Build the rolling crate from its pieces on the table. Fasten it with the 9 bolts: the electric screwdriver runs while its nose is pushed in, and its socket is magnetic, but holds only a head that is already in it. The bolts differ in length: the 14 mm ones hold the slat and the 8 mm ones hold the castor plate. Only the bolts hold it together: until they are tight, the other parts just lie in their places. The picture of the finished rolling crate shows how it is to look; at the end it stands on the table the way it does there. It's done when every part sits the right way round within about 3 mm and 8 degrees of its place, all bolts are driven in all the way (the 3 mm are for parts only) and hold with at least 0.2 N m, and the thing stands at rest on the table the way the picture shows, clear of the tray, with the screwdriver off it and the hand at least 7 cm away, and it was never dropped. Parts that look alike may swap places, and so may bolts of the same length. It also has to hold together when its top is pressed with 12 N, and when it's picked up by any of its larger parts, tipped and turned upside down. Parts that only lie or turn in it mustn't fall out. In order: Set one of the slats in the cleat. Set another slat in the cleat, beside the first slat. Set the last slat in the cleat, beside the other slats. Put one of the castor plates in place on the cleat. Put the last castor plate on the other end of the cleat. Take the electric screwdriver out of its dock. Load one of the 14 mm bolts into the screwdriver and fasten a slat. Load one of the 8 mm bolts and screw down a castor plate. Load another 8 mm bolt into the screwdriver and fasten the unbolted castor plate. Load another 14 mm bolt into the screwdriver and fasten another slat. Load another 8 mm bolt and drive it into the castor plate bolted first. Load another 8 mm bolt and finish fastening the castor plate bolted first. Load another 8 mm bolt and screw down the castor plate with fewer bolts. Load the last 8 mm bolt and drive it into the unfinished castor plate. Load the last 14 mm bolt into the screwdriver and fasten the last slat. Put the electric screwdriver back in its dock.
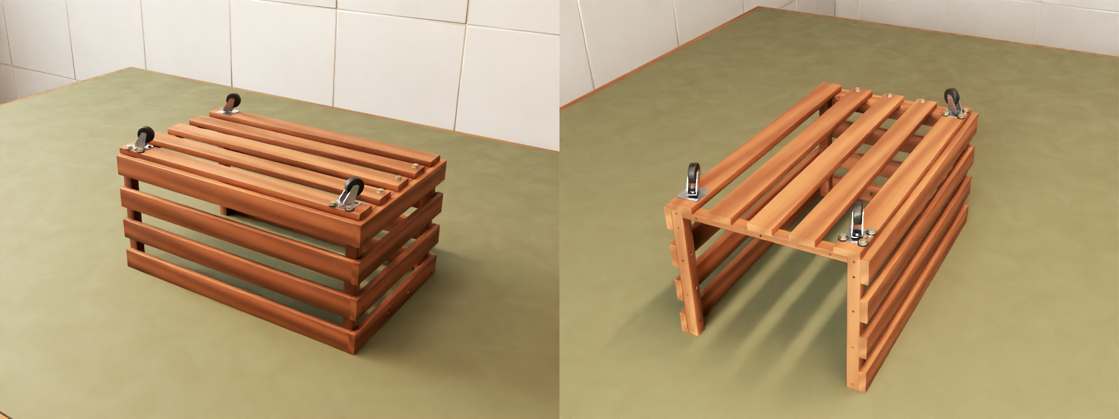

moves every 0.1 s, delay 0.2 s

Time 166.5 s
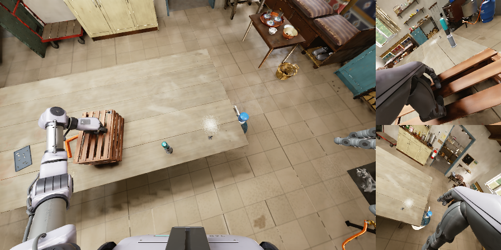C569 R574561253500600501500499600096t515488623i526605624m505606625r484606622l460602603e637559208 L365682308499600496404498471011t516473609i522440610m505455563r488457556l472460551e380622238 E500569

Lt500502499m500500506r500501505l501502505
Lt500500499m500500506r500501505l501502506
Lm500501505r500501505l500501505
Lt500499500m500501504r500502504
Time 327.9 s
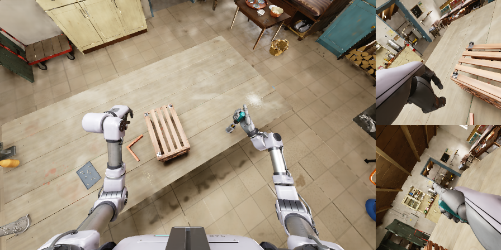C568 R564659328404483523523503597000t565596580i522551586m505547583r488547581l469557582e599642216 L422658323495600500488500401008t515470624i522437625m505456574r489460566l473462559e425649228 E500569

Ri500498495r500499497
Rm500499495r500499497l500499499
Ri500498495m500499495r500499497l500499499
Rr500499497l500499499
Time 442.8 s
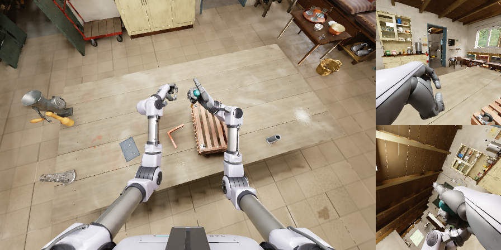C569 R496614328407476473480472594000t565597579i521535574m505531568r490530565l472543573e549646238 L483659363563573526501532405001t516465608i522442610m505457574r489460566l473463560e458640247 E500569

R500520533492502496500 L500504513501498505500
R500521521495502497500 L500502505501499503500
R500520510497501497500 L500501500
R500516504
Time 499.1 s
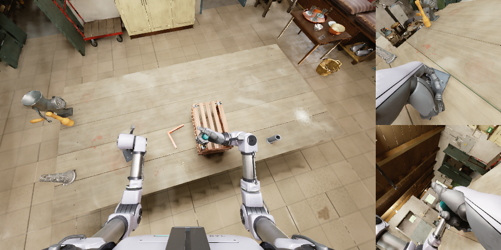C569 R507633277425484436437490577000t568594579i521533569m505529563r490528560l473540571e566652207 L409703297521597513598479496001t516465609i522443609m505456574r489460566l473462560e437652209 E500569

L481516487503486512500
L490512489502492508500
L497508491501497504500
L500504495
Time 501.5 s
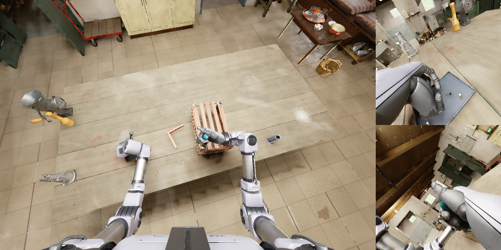C569 R508632277425483436437490577000t568594579i521532569m505529562r490528560l473539571e566652207 L397711290495598520598500522001t516465609i522443609m505456574r489460566l473462560e438652206 E500569

hold
hold
hold
hold
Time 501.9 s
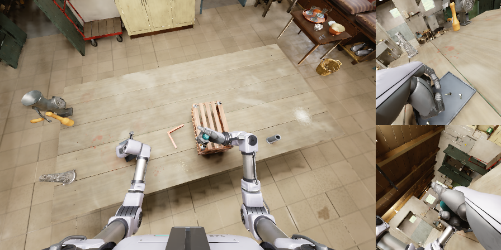C569 R508632277425483436437490577000t568594579i521532569m505529562r490528560l473539571e566652207 L397711290495598520598500522001t516465609i522443609m505456574r489460566l473462560e438652206 E500569

hold
hold
hold
R500499503497500501500
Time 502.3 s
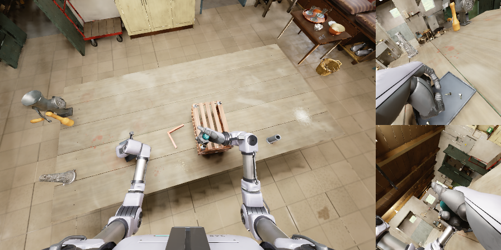C569 R508632277425483436437490577000t568594579i521532569m505529562r490528560l473539571e566652207 L397711290495598520598500522001t516465609i522443609m505456574r489460566l473462560e438652206 E500569

R501498507495500501500
R501498512492500501500
R501499516489500501500
R501499518488500501500
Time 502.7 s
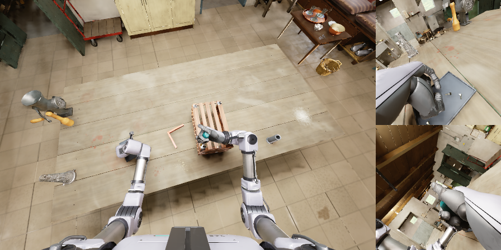C569 R508631279425479437437493577000t568594579i521532569m505529562r490528560l473539571e566652208 L397711290495598520598500522001t516465609i522443609m505456574r489460566l473462560e438652206 E500569

R501500518488500501500
R501501518488501501500
R501501518488501501500
R501501518487500501500
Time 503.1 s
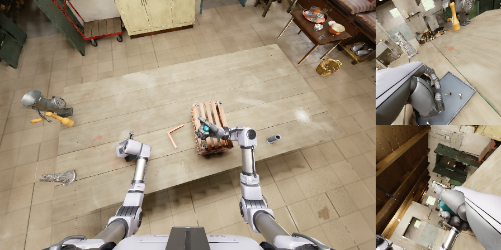C569 R509630287426468441437505577000t568594579i521532569m505529562r490528560l473539571e566651213 L397711290495598520598500522001t516465609i522443609m505456574r489460566l473462560e438652206 E500569

R501501518488500501500
R501500512491500501500
R500497505
R499496502l500500497
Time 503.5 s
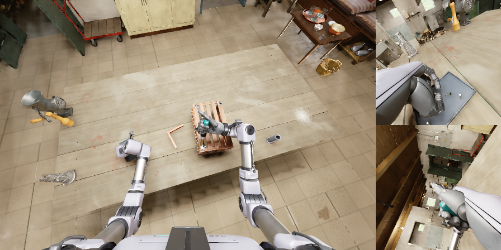C569 R509631295426458448437517576000t568594579i521532569m505529562r490528560l473539571e565651218 L397711290495598520598500522001t516465609i522443609m505456574r489460566l473462560e438652206 E500569

R498496502
R498494504
R498492505
R499494504
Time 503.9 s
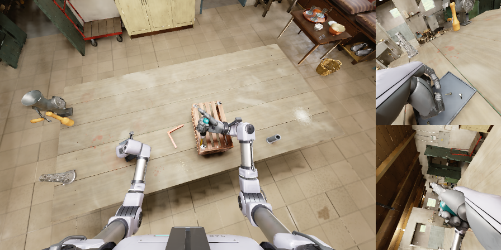C569 R509629296426456449437518575000t568594579i521532569m505529562r490528560l473539571e565651219 L397711290495598520598500522001t516465609i522443609m505456574r489460566l473462560e438652206 E500569

hold
hold
hold
hold
hold
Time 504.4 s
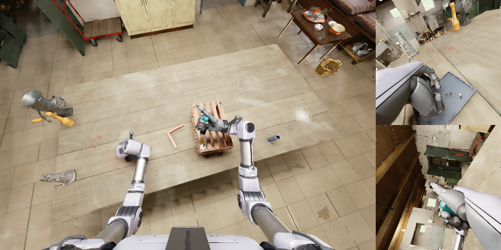C569 R509627297426456449437518575000t568594579i521532569m505529562r490528560l473539571e565650221 L397711290495598520598500522001t516465609i522443609m505456574r489460566l473462560e438652206 E500569

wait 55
L500501501
L500502502
L500503504
L499504504
L499504504
L499504504
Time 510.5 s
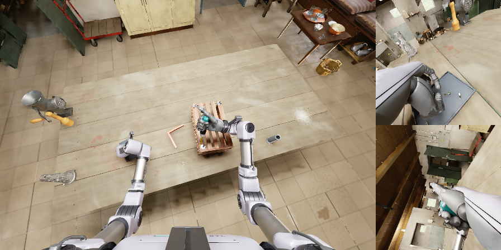C569 R509628297426456449437518575000t568594579i521532569m505529562r490528560l473539571e565650221 L397712291495598520598500522001t516465609i522443609m505456574r489460566l473462560e438652207 E500569

L500504504
L500504504
L500505503
L500505502
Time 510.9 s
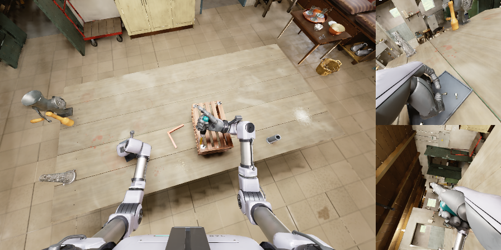C569 R509628297426456449437518575000t568594579i521532569m505529562r490528560l473539571e565650221 L397714292495598520598500522001t516465609i522443609m505456574r489460566l473462560e438652209 E500569

L500505501
L500504501
hold
hold
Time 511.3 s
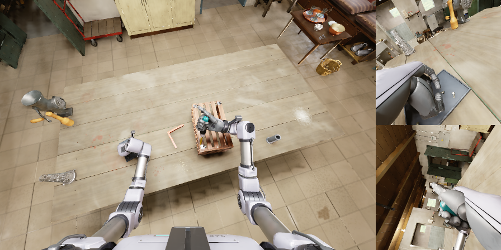C569 R509628297426456449437518575000t568594579i521532569m505529562r490528560l473539571e565650221 L397716293495598520598500522001t516465609i522443609m505456574r489460566l473462560e438652210 E500569

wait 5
L500501500
L500502500
L500502501
hold
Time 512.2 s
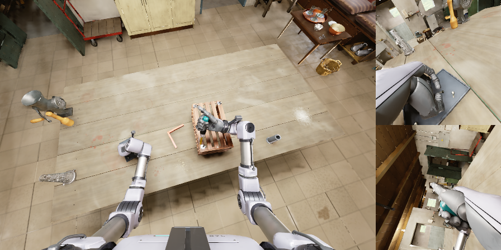C569 R509628297426456449437518575000t568594579i521532569m505529562r490528560l473539571e565650221 L397717293495598520598500522001t516465608i522443609m505456574r489460566l473462560e438652210 E500569

Lt499500500
hold
Lt500497500i500504500
Lt500496501i500505500
hold
Lt500497501i500505500
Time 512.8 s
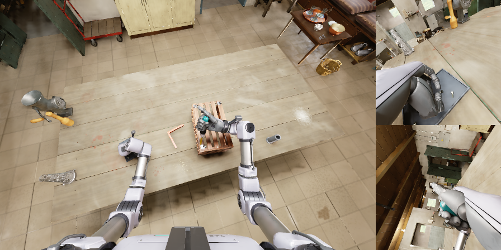C569 R509628297426456449437518575000t568594579i521532569m505529562r490528560l473539571e565650221 L397717293495598520598500522000t515464608i522443609m505456574r489460566l473462560e438652211 E500569

Lt500497500
L500501499t500500501i500501500
Lt500499499i500501499m500500499r500500499l500500499
Lm500500497r500500497l500500498
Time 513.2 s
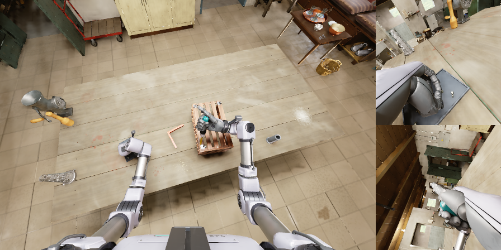C569 R509628297426456449437518575000t568594579i521532569m505529562r490528560l473539571e565650221 L397717294495598520598500522000t516460608i521449610m505456574r489460566l473462560e438652211 E500569

Lt500498499i500503498l500500497
L500500500i500502499m500500497r500500497
Lm500500498r500499498l500499498
L500501500m500500498r500499498
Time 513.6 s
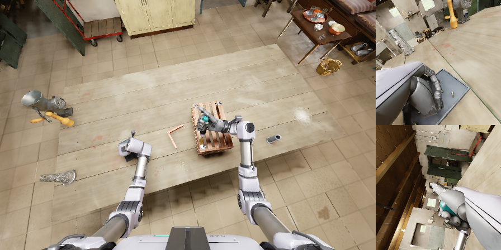C569 R509628297426456449437518575000t568594579i521532569m505529562r490528560l473539571e565650221 L397717293495598520598500522000t516460608i521449609m505456572r489460564l473462558e438652211 E500569

hold
hold
Lt501499500
hold
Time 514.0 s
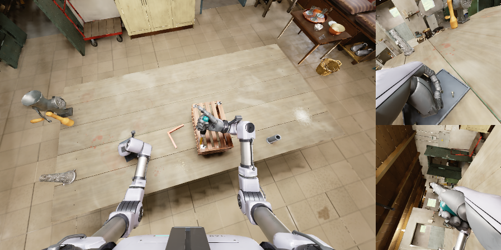C569 R509628297426456449437518575000t568594579i521532569m505529562r490528560l473539571e565650221 L397717293495598520598500522000t515460608i521449609m505456569r489459561l473462556e438652211 E500569

hold
Ll500500499
hold
L501499500i500503499m500500499r500500499
L501498500t501498500
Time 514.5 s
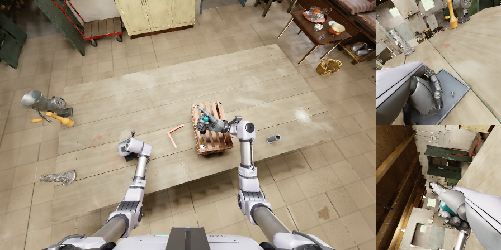C569 R509628297426456449437518575000t568594579i521532569m505529562r490528560l473539571e565650221 L397717293495598520598500522000t515460608i521449609m505456569r489459561l473462555e438652211 E500569

L500496500
L500494500
L500491500
L500489501
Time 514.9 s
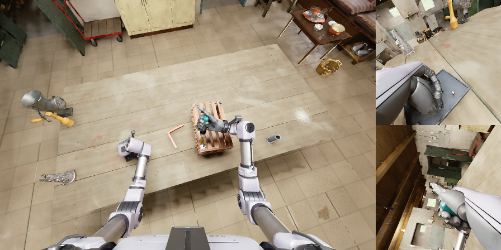C569 R509627297426456449437518575000t568594579i521532569m505529562r490528560l473539571e565650221 L397716293495598520598500522000t516460608i521449610m505456568r488459560l473462555e438652210 E500569

L500488501m500500499
L500488500
L500492500
hold
